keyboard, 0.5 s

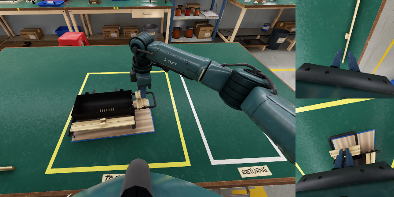R -19 402 426, -1 100 0, 14 0 -99, 7. L -590 426 165, 0 100 0, 3 0 -100, 21. Base. Camera 491, 0 71 71, 100 0 0

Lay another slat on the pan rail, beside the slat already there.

R> d1 f6 s1 x7
